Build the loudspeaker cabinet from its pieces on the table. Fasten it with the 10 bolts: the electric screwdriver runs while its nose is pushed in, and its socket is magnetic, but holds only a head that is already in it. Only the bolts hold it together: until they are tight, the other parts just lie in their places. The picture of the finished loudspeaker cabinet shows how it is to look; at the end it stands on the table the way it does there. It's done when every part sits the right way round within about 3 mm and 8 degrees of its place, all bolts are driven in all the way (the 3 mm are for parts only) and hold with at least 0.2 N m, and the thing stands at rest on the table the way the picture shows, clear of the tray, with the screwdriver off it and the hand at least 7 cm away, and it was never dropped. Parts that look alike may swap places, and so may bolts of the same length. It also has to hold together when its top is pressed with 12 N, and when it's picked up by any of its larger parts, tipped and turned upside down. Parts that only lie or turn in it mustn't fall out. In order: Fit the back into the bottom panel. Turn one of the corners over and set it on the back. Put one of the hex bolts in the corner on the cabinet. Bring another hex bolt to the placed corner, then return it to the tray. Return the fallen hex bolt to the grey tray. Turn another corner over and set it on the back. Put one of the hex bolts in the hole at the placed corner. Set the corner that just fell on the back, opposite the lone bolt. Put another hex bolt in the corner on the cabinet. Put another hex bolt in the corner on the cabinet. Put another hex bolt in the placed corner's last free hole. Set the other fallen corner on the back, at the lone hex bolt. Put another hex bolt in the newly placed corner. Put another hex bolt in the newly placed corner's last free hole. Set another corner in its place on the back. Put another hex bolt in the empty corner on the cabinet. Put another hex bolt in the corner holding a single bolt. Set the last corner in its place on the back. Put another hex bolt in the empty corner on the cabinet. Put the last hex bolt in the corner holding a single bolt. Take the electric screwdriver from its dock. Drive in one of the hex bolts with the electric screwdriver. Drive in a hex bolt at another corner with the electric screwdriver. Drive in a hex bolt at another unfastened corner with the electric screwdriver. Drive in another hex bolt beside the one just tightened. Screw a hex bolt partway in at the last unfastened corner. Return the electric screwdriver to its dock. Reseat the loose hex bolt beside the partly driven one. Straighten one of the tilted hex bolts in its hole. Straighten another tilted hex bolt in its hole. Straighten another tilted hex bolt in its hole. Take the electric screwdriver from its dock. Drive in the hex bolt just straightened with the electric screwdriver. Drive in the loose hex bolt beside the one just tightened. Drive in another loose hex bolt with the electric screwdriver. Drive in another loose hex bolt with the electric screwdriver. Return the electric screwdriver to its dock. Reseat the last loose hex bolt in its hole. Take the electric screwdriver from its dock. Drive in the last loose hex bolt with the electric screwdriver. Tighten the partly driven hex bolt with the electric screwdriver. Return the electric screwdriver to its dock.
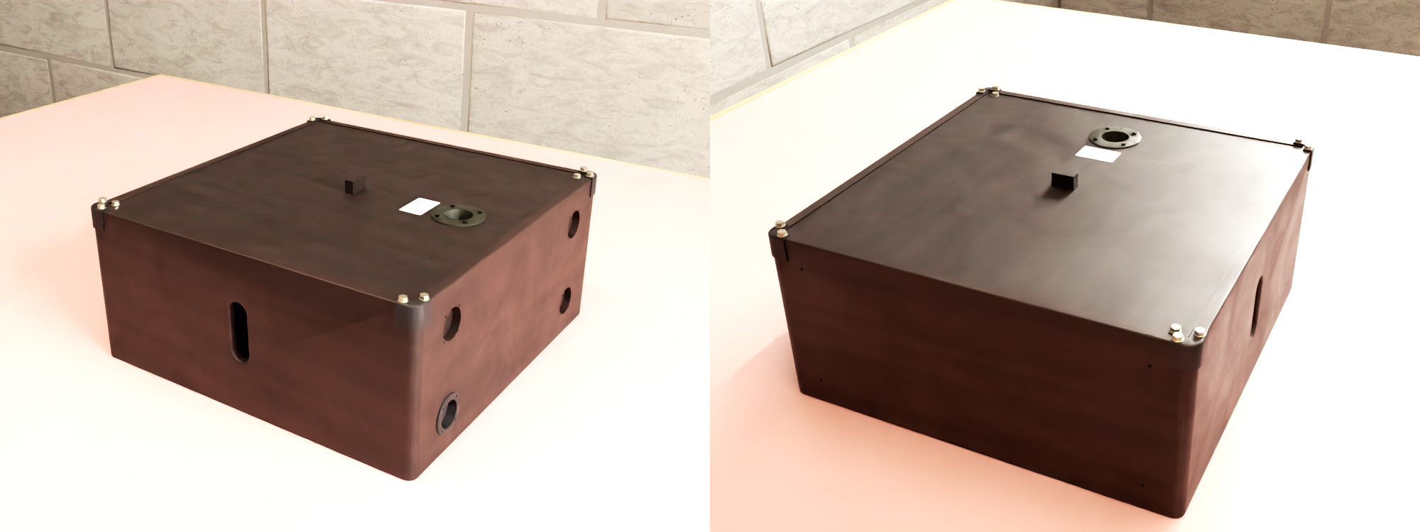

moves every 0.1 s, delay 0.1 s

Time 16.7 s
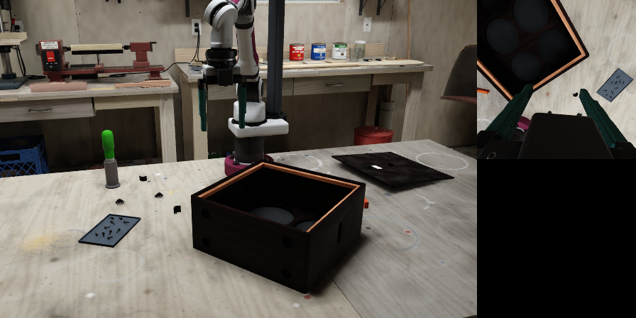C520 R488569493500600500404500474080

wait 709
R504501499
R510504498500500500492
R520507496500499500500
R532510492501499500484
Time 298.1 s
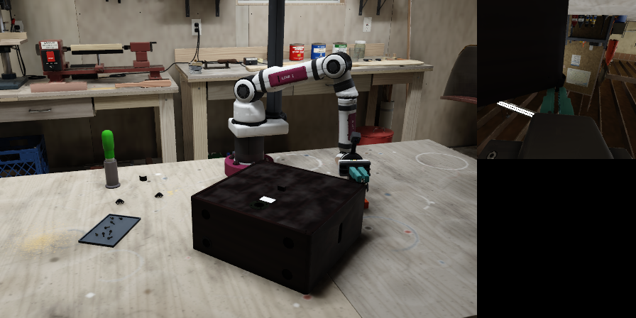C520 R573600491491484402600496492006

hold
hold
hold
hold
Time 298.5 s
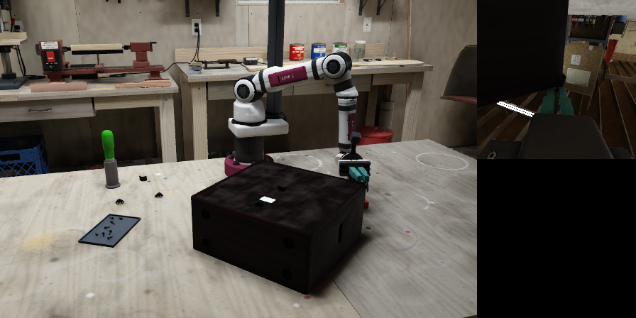C520 R573600491492484402600496492006

hold
hold
hold
hold
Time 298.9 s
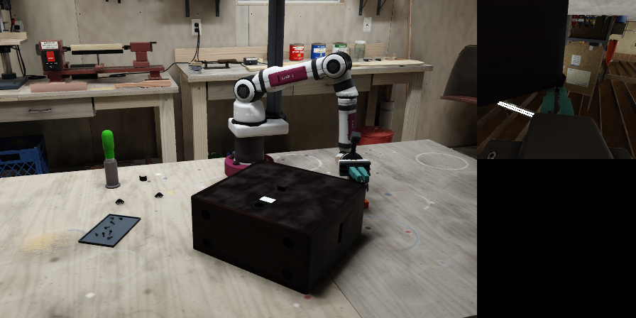C520 R573600491491485402600496492006

hold
hold
hold
hold
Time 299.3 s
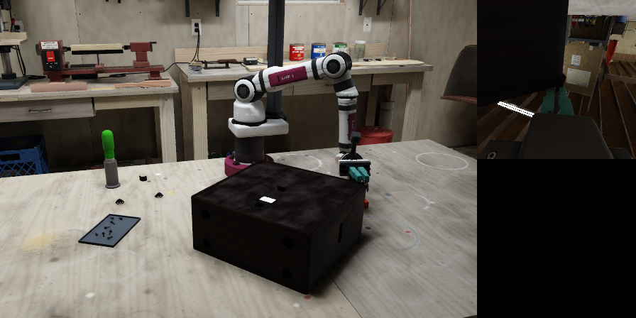C520 R573600491492484402600496492006

hold
hold
hold
hold
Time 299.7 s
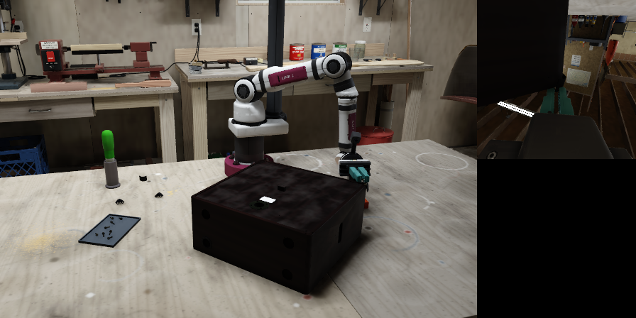C520 R573600491491485402600496492006

hold
hold
hold
hold
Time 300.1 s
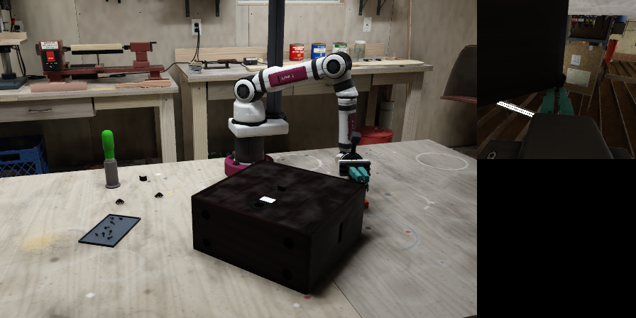C520 R573600491492484402600496492006

hold
hold
hold
hold
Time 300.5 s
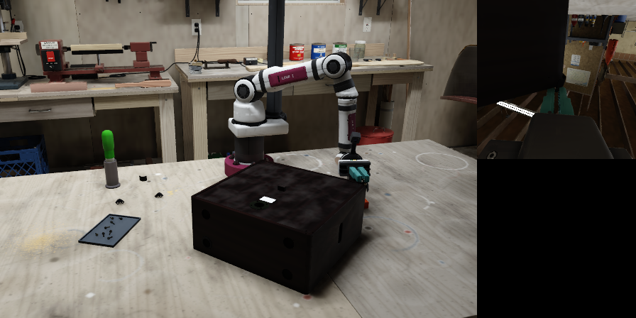C520 R573600491492484402600496492006

hold
hold
R500500500
hold
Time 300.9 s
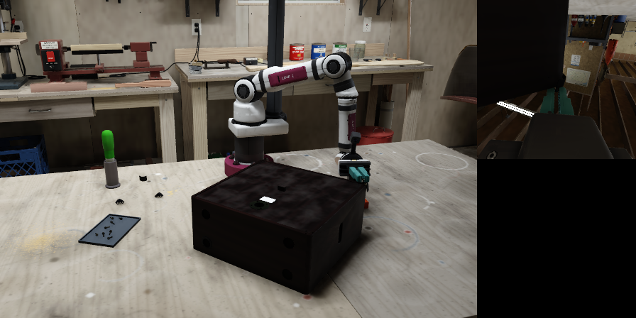C520 R573600491492484402600496492006

R500499500
hold
hold
hold
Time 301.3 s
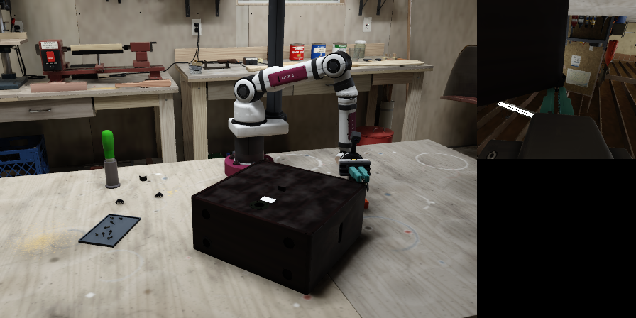C520 R573600491491485402600496492006

R500499500
hold
hold
hold
